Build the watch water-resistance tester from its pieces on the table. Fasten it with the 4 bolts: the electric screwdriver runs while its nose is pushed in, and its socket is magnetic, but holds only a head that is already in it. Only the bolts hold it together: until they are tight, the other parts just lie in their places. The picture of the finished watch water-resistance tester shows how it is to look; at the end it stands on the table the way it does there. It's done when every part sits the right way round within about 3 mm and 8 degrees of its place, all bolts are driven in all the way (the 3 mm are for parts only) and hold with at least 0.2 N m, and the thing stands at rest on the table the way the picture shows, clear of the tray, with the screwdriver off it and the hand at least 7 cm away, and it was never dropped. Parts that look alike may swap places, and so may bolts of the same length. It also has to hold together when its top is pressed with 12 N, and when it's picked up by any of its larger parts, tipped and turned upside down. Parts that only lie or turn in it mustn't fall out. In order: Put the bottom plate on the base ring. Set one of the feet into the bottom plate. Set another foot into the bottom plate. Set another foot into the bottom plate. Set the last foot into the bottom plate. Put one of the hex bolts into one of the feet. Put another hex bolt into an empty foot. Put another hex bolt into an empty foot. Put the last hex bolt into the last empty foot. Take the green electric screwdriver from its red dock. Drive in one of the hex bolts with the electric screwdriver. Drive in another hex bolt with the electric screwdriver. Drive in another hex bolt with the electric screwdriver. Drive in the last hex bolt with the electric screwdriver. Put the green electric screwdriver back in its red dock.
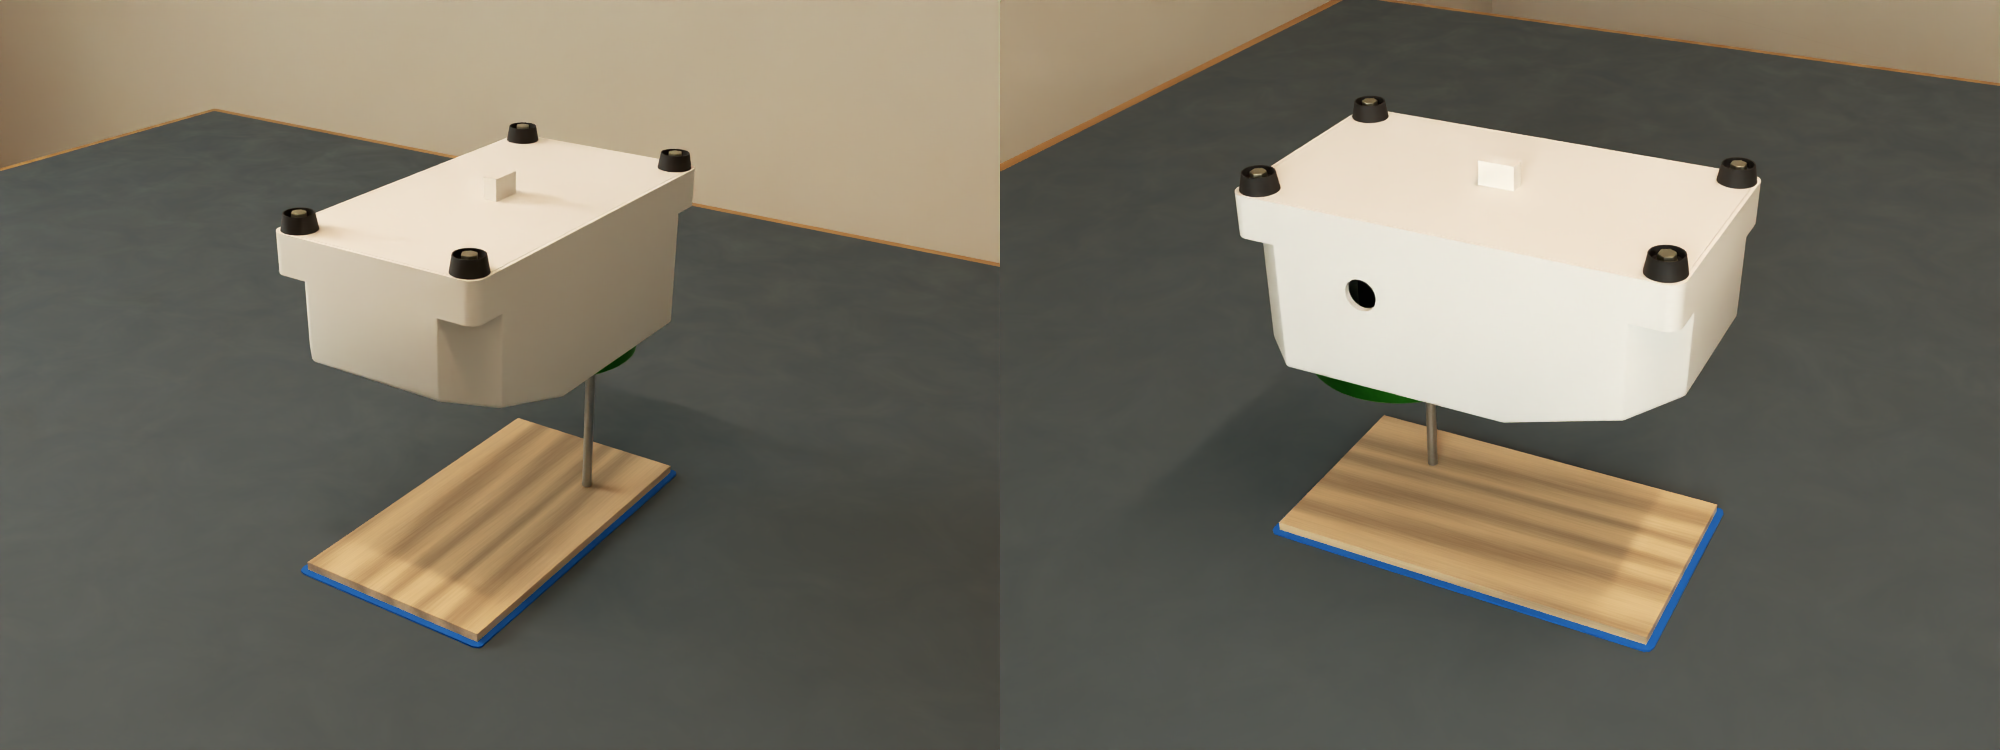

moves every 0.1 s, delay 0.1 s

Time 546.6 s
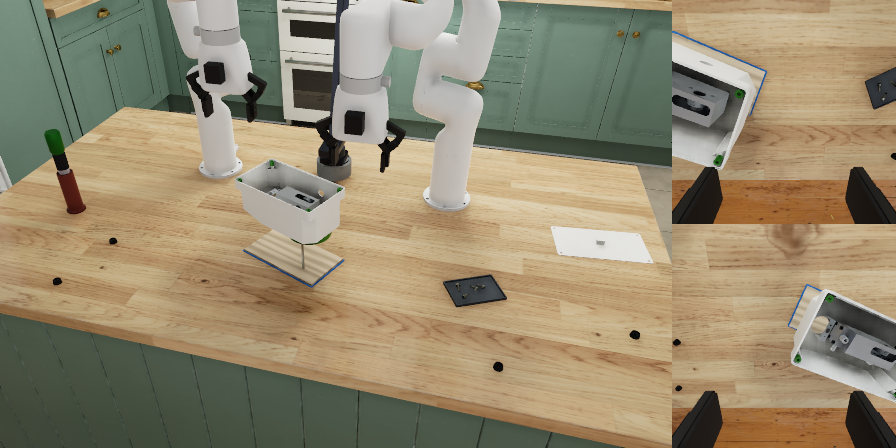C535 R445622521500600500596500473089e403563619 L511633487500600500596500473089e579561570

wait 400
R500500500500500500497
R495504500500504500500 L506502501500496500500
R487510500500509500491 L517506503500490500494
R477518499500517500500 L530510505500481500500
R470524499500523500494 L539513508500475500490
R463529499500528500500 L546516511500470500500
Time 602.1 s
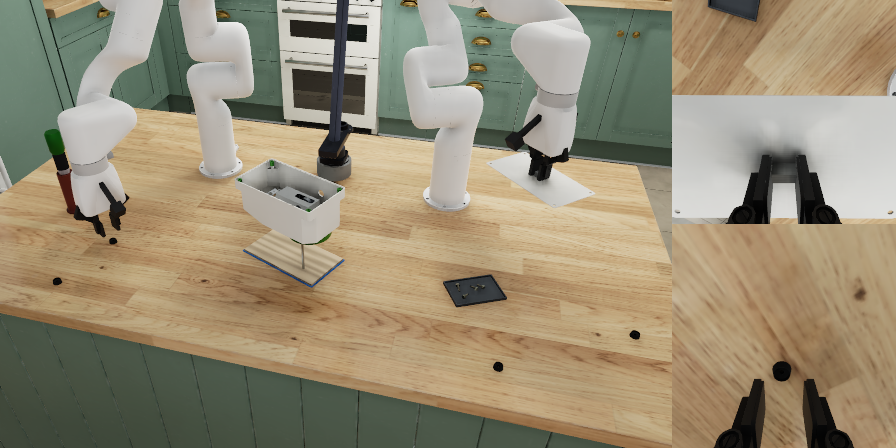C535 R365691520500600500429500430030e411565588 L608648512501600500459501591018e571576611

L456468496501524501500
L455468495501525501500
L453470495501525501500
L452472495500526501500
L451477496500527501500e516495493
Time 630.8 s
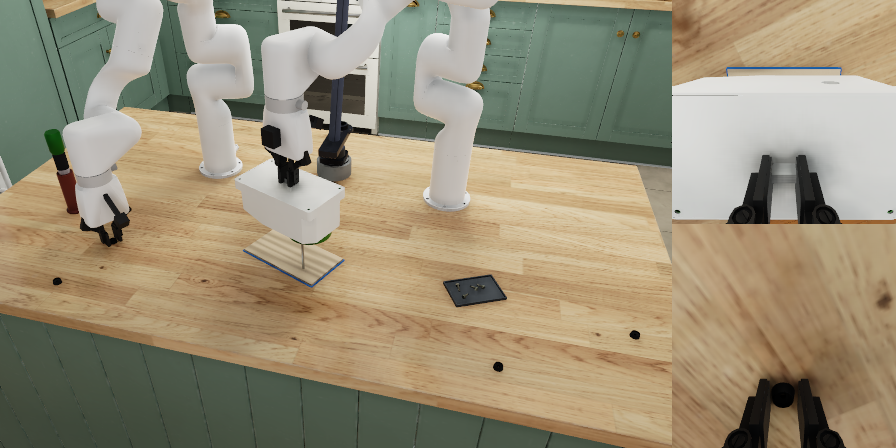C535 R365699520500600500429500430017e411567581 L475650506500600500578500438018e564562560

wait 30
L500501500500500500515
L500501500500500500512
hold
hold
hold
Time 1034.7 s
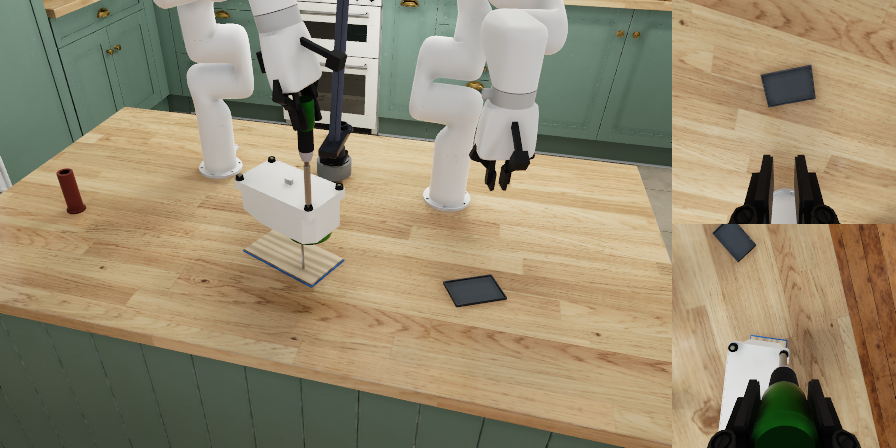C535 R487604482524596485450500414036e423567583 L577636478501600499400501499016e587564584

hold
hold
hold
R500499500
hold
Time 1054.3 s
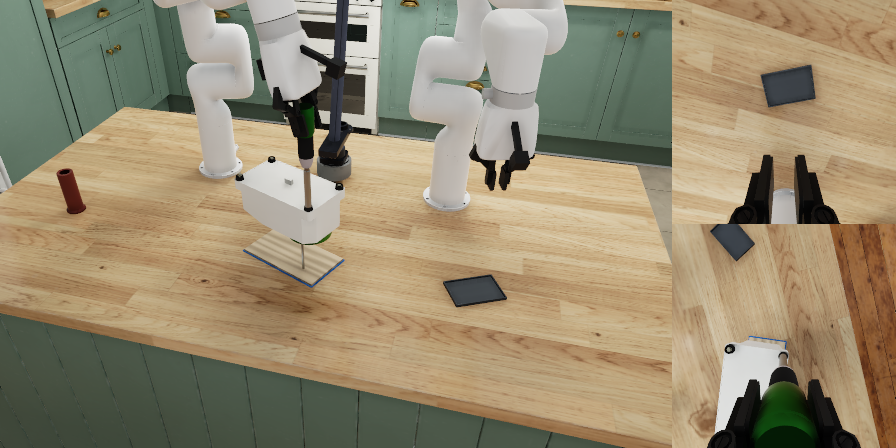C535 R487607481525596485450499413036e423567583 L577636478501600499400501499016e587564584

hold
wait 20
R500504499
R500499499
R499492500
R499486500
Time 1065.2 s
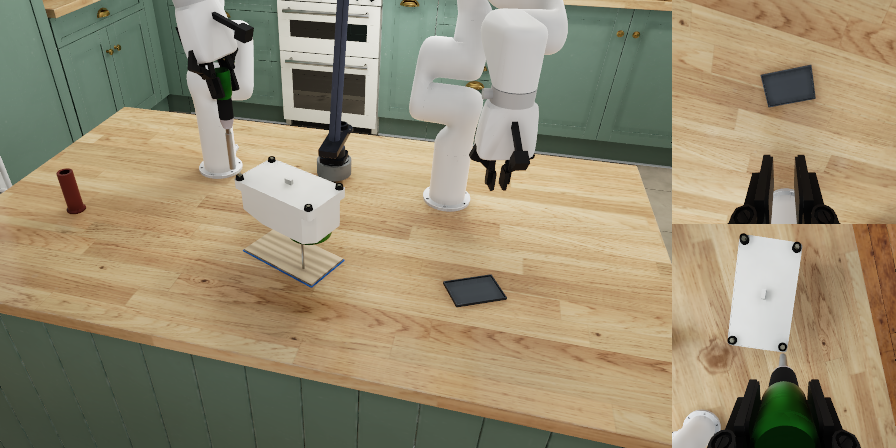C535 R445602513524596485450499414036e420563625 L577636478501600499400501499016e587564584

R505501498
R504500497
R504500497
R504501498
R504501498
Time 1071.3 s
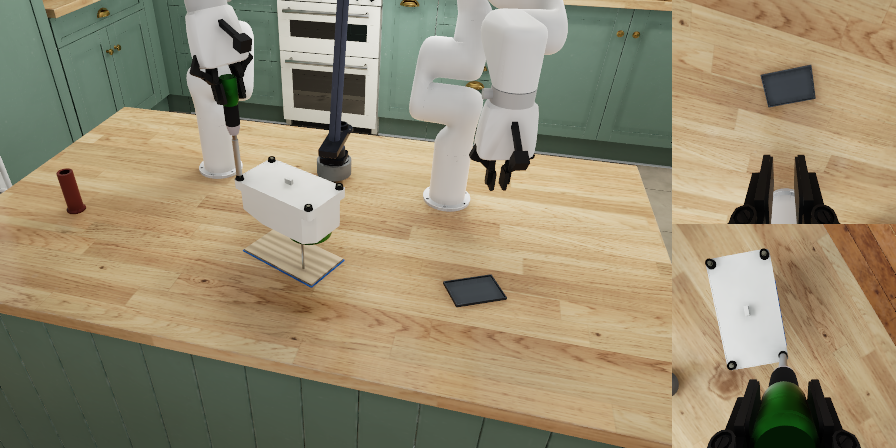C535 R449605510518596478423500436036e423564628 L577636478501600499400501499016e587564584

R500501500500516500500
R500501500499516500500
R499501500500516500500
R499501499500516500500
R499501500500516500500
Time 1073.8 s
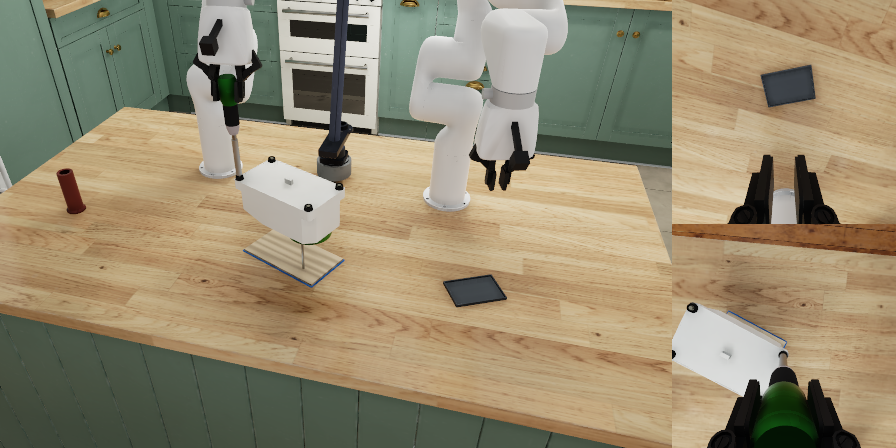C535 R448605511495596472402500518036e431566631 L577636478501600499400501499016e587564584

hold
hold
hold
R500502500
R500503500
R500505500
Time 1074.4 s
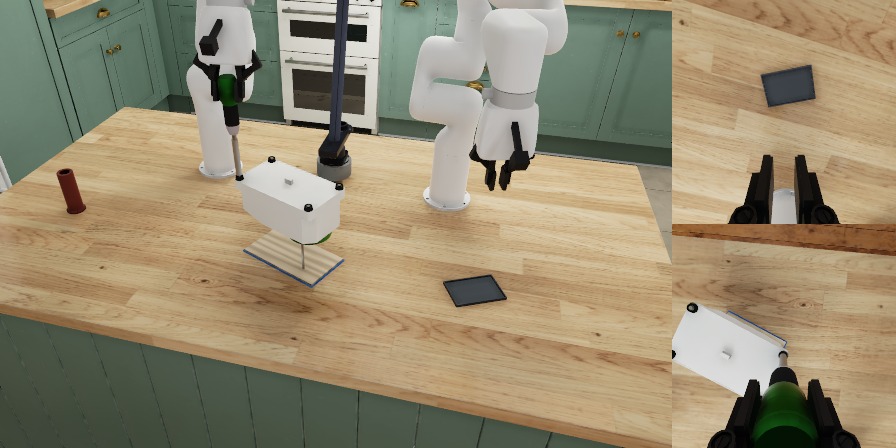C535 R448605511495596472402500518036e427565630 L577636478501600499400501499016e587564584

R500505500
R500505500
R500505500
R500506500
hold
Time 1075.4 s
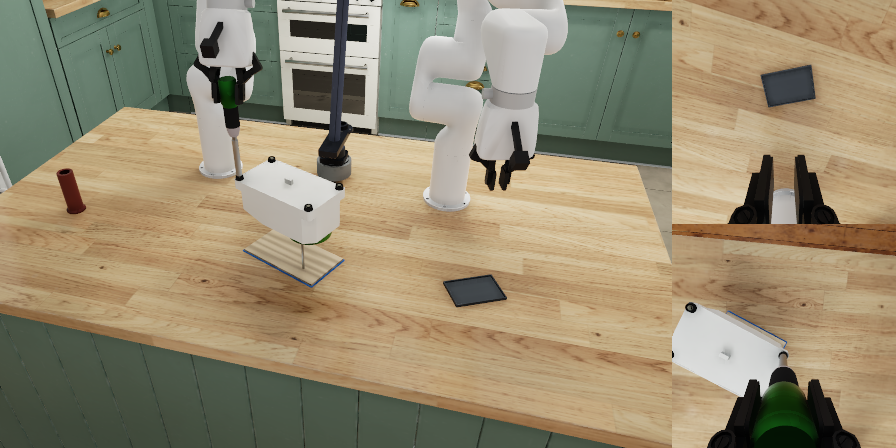C535 R448606511495596472402500518036e427565631 L577636478501600499400501499016e587564584

R499506500
hold
hold
R500506500
hold
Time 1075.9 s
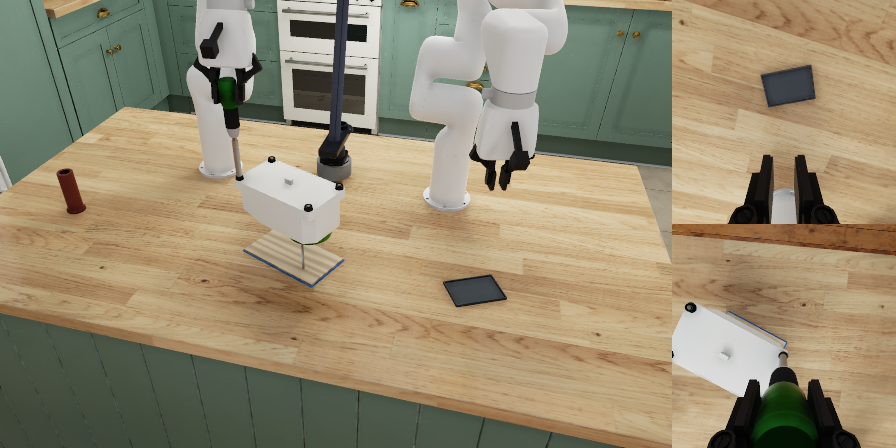C535 R448606511495596472402500518036e427565631 L577636478501600499400501499016e587564584

hold
hold
R500506500
hold
R500506500
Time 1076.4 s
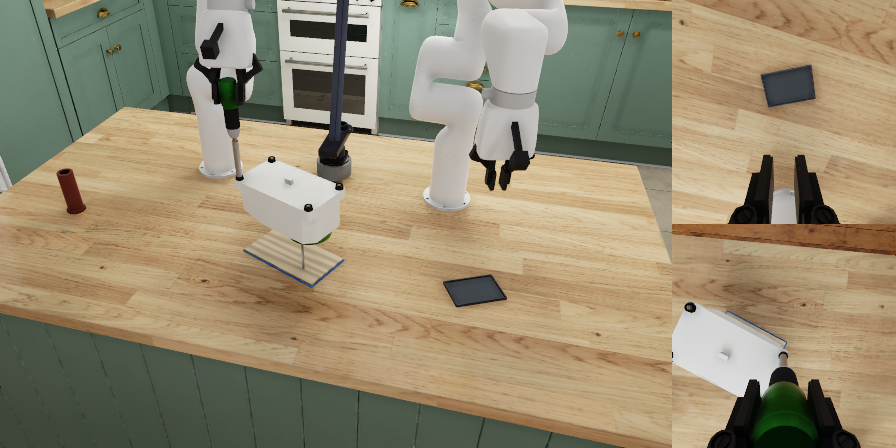C535 R448607511495596472402500518036e427565631 L577636478501600499400501499016e587564584

hold
R499506500
R499506500
R499506500
R500506500
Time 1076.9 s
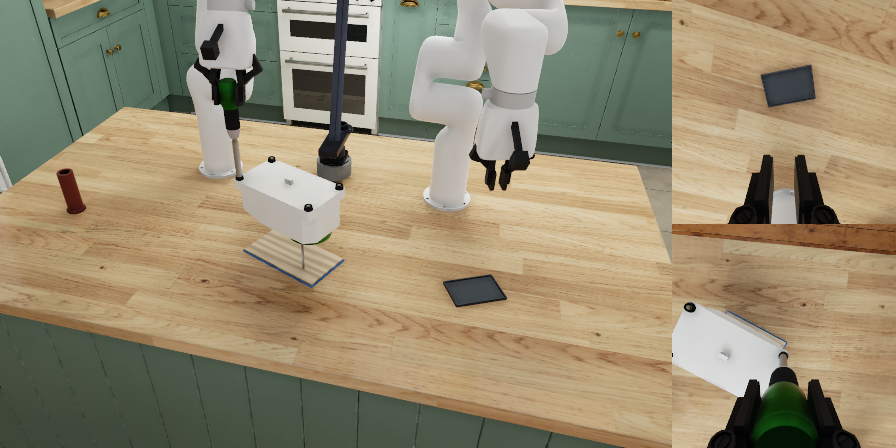C535 R448607511495596472402500518036e427565631 L577636478501600499400501499016e587564584

R500506500
R500507500
hold
hold
hold
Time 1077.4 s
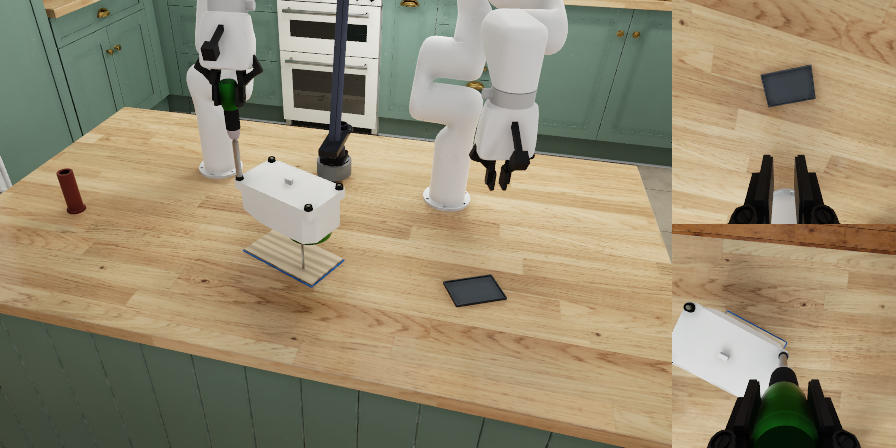C535 R448607511495596472401500517036e427565631 L577636478501600499400501499016e587564584

hold
hold
hold
Re489498497
hold
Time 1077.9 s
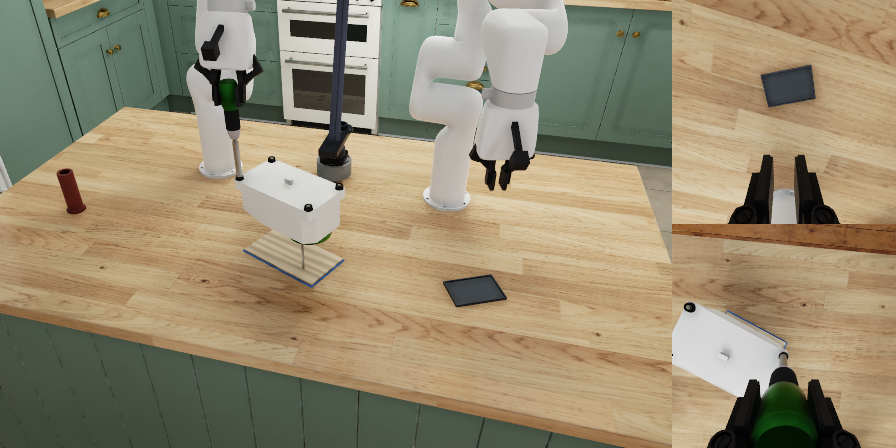C535 R448607511495596472402500517036e427565631 L577636478501600499400501499016e587564584

hold
R499506500
hold
hold
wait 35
R499502500
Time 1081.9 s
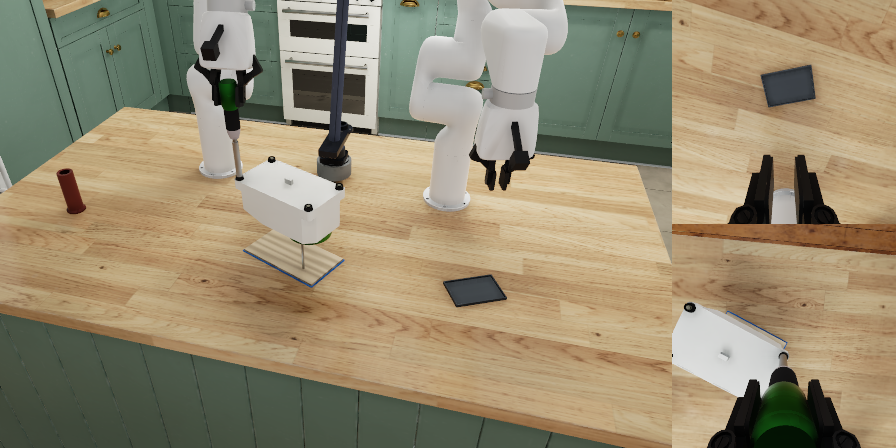C535 R448607511495596472402500518036e424565630 L577636478501600499400501499016e587564584

R499496500
R499490500
R499483500
R496475501
R491474503500502501500
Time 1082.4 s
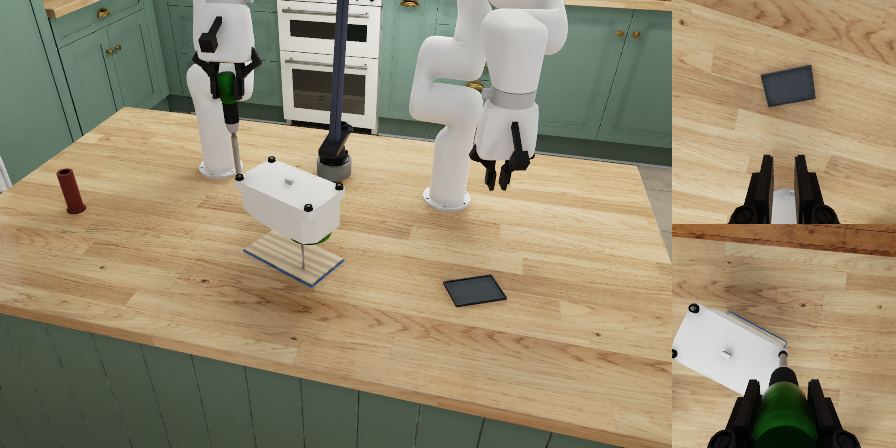C535 R447602511495596472402500518036e424564630 L577636478501600499400501499016e587564584

R478483508500505500500
R465494514500507500500
R454505517500510500500
R450508518500511500500
R451508518500510500500
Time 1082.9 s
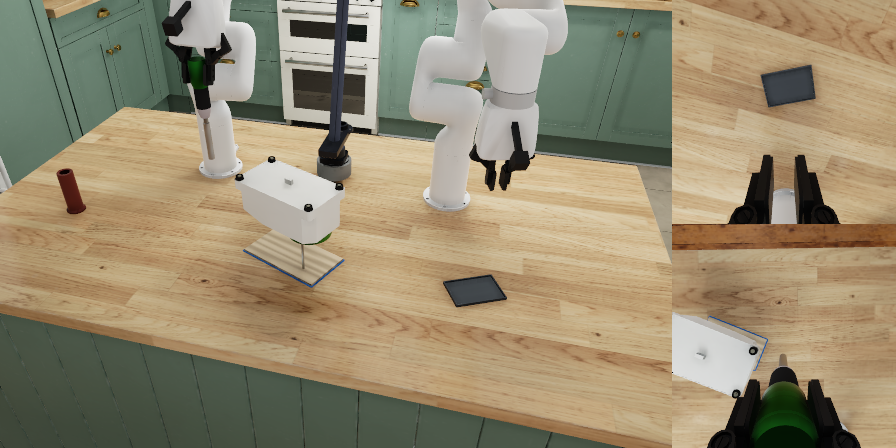C535 R430599517491596473405500530036e425566635 L577636478501600499400501499016e587564584

R451508518501510500500
R450509519500511500500
R452509519500510501500
R451509519500510501500
R450509519500511500500
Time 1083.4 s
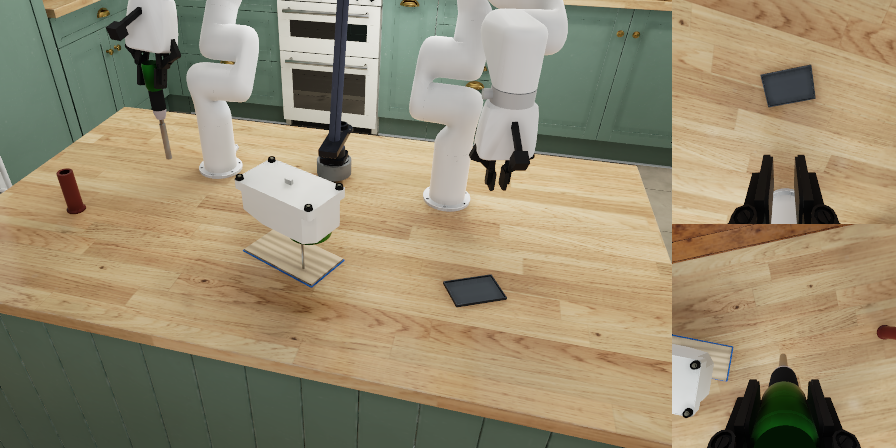C535 R404604527486596475412499547036e427571645 L577636478501600499400501499016e587564584

R451509519500510500500
R453508518501510501500
R451508519500511501500
R453509518500510500500
R452508518500510500500
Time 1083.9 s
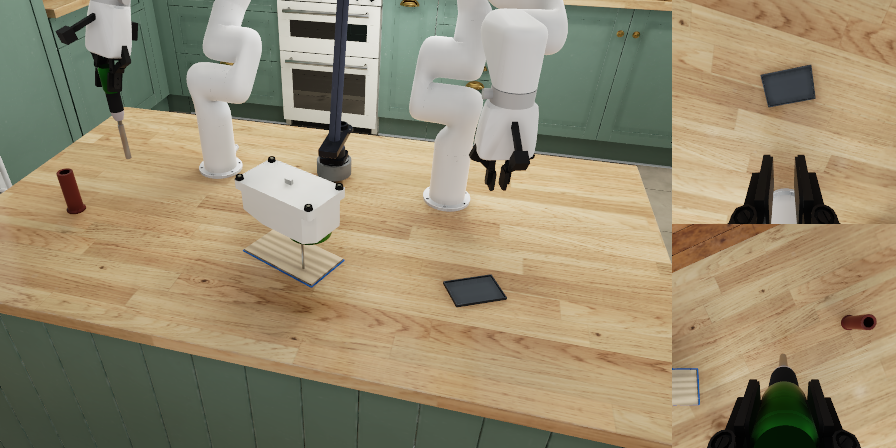C535 R377609538481596478423499564036e431573647 L577636478501600499400501499016e587564584

R450509518501511500500
R452509518500510501500
R453508517500510501500
R452509518500511500500
R453509517500510500500
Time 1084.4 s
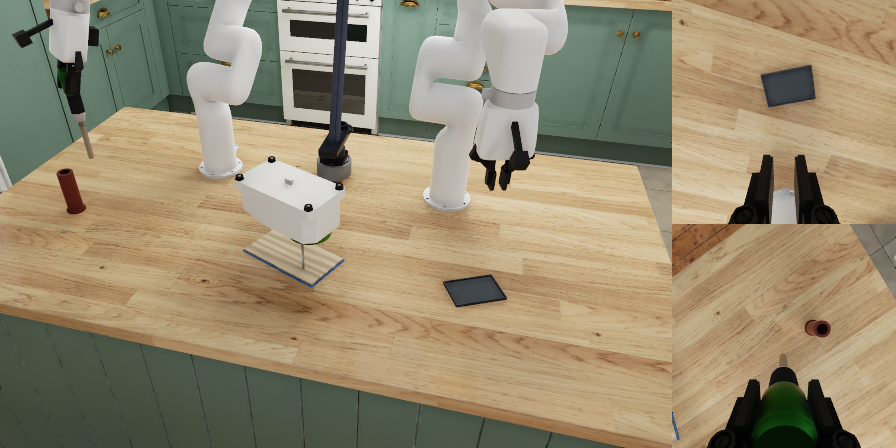C535 R351615548478596483437499578036e431570642 L577636478501600499400501499016e587564584

R453510518500510501500
R457511516500509501500
R468514511500507501500
R484517505
R496512500
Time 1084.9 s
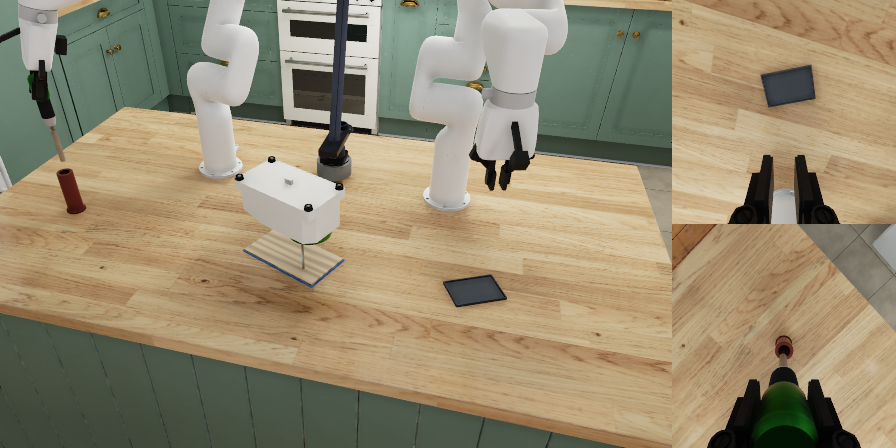C535 R329622556475596487450499586036e427566633 L577636478501600499400501499016e587564584

R500505500
hold
R501499499500500500500
hold
hold
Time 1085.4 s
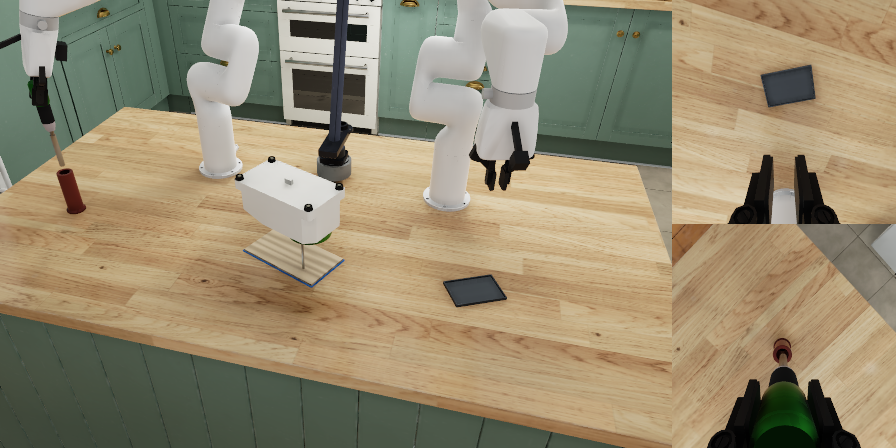C535 R329624556475596487450498587036e426566633 L577636478501600499400501499016e587564584

hold
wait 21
R500503500
R500507500
R500515501
R499520501
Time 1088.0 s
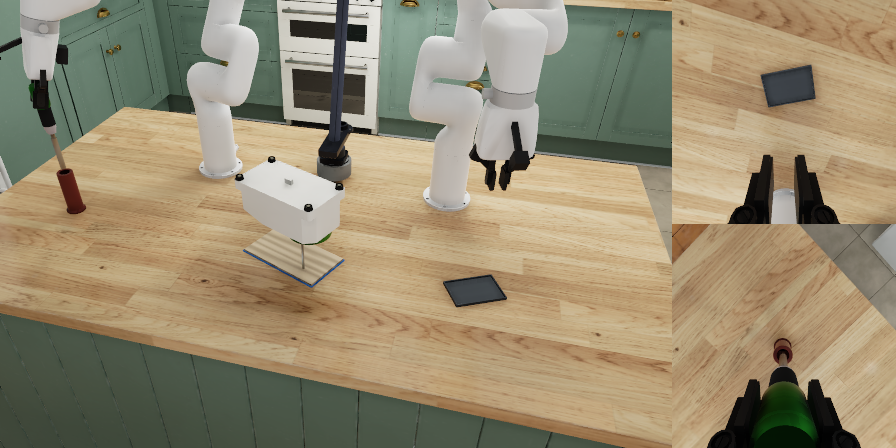C535 R329627556475596487450498586036e426565632 L577636478501600499400501499016e587564584

R500526500
R500528500
R500529500
R500529501
R500526500
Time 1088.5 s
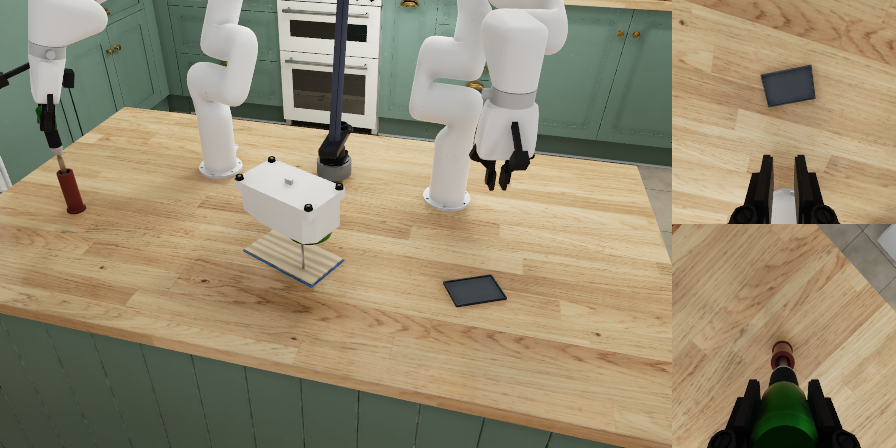C535 R329642556475596487450498586036e425565631 L577636478501600499400501499016e587564584

R499522501
R500517500
R500510500
R501508500
R500506500
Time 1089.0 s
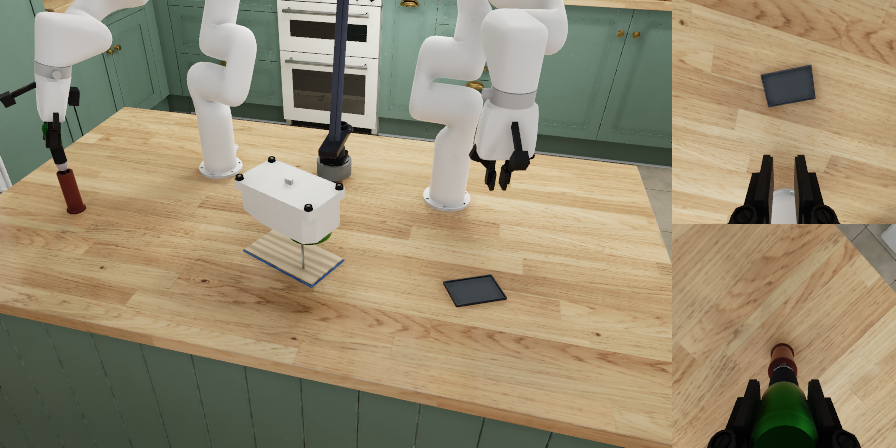C535 R329652556475596487450498586036e423564628 L577636478501600499400501499016e587564584

R500506500
R500505500
R501505501
R501505500
R500503500
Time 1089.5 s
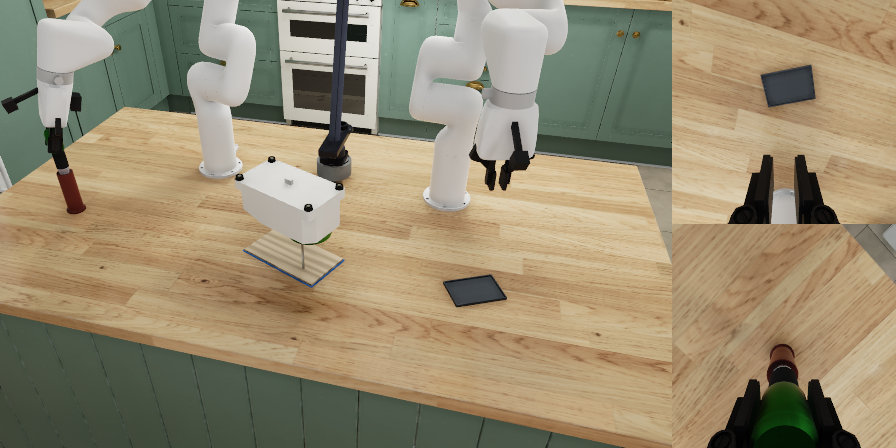C535 R329655556475596487450499586036e422563627 L577636478501600499400501499016e587564584

hold
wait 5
R500501500501500500526
hold
hold
R500500500
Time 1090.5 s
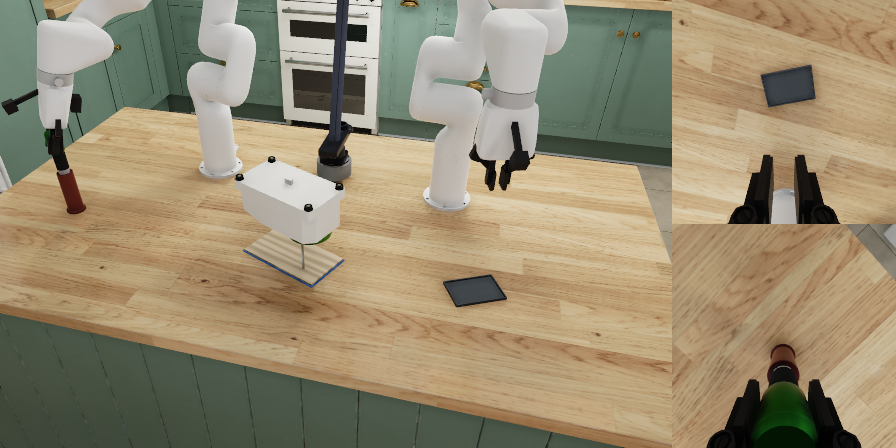C535 R329656556475596487450499587040e421563626 L577636478501600499400501499016e587564584

hold
hold
hold
R502493501
R505483502
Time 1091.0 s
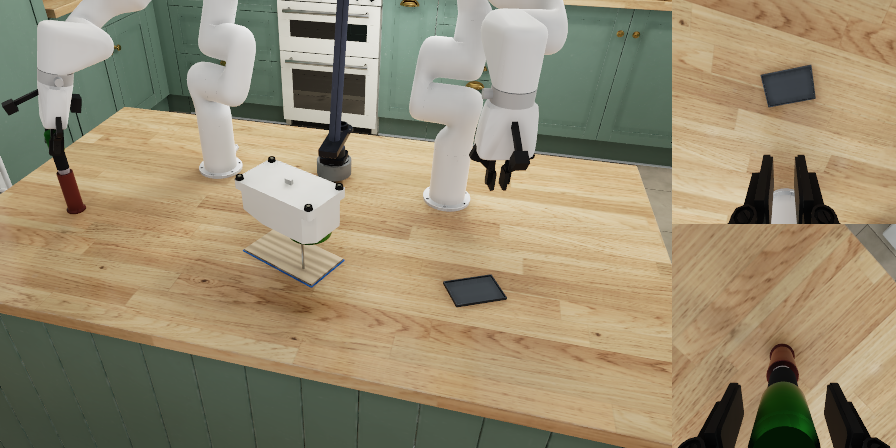C535 R329656556475596487450498586062e421563626 L577636478501600499400501499016e587564584

R507472503
R509465504
R508466504
R507475504
R505486502
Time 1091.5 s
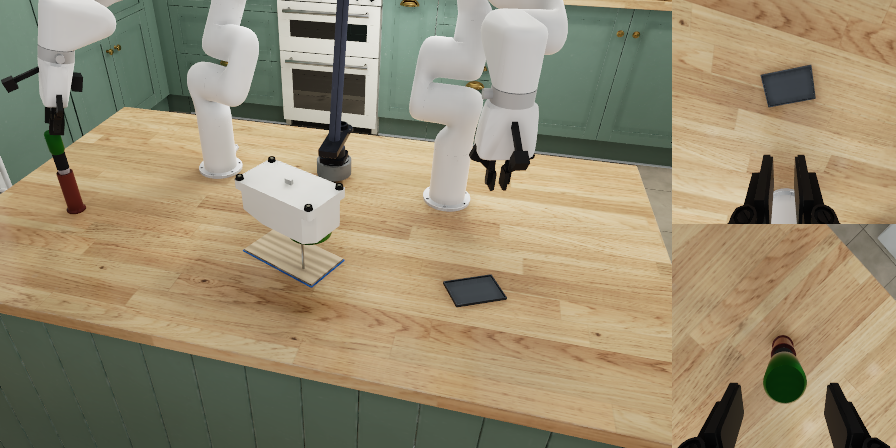C535 R332641558474596487450498587062e428566634 L577636478501600499400501499016e587564584

R501494500500500500500
hold
hold
hold
hold
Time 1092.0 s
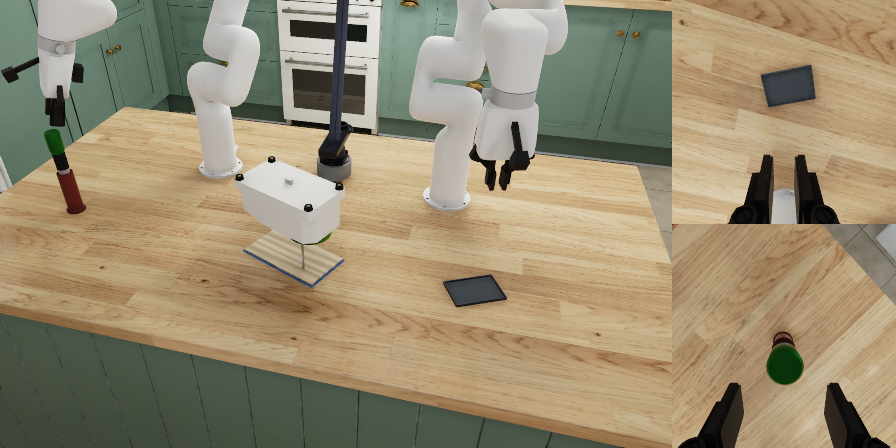C535 R334638558475596487450498587062e429567635 L577636478501600499400501499016e587564584

hold
hold
hold
hold
hold
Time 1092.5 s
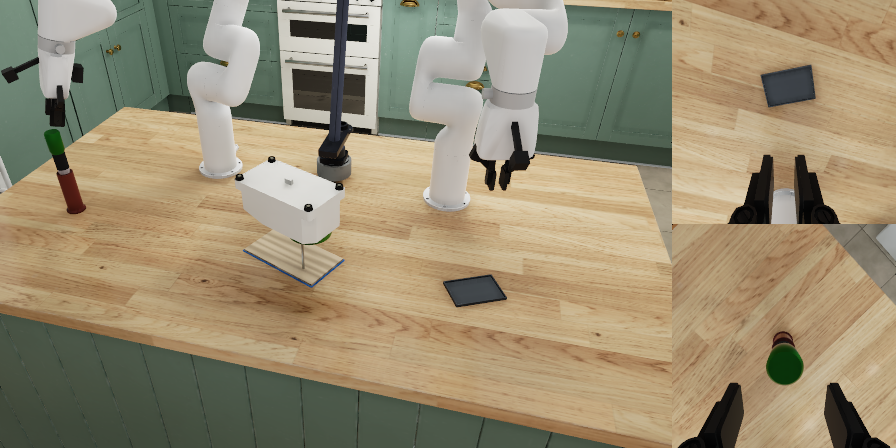C535 R334638558475596487450498587062e429567635 L577636478501600499400501499016e587564584

done
